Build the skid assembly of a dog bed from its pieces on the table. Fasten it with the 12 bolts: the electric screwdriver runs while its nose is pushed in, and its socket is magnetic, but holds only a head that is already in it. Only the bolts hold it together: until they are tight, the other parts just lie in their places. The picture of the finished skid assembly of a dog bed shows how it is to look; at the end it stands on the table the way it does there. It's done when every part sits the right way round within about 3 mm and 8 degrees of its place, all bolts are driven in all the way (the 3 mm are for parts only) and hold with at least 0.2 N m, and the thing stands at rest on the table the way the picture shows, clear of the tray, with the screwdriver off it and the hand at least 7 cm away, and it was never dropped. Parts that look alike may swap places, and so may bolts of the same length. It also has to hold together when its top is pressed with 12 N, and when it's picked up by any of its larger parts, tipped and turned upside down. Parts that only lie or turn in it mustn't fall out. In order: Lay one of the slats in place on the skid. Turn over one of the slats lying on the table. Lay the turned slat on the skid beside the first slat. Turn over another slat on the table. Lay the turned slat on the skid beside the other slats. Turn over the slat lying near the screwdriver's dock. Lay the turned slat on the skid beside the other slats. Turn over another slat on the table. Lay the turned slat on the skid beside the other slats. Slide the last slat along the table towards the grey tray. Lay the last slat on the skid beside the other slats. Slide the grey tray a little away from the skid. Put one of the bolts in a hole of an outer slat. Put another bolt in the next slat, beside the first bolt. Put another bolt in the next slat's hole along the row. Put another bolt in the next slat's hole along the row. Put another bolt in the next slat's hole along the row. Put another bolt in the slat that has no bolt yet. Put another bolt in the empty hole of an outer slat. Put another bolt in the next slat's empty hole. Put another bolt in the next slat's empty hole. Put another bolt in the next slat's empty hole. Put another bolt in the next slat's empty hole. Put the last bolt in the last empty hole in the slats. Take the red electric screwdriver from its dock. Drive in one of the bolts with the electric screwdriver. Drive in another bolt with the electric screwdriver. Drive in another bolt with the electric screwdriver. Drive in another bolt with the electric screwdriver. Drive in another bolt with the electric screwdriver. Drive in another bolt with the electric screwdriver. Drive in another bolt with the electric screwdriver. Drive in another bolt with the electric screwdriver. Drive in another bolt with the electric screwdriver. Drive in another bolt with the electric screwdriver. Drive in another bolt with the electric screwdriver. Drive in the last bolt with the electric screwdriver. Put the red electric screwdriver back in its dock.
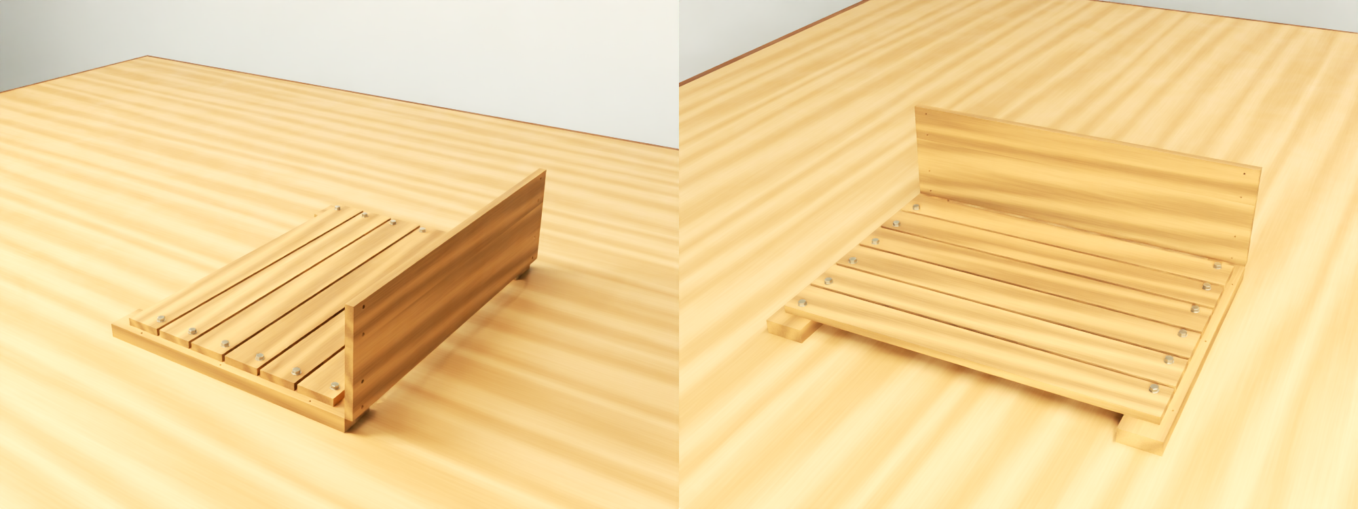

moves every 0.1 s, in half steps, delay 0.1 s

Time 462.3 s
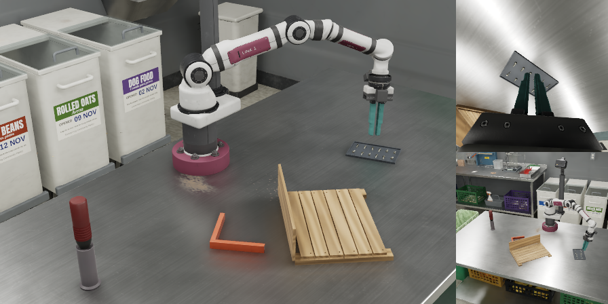C527 R605729717494598479599508508009

R498496496492536493500
R498496496491534492500
R498500496491530492500
R498504495491526495500
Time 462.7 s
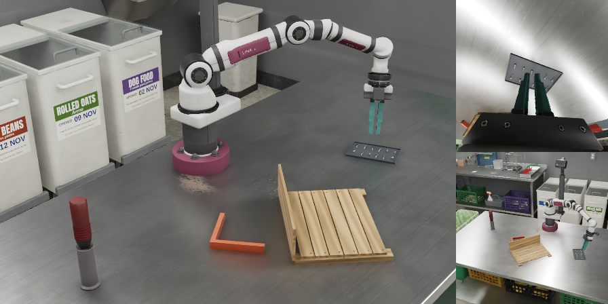C527 R604728716493597476599503486009

R499516493497516498500
R498524492
R498518495
hold
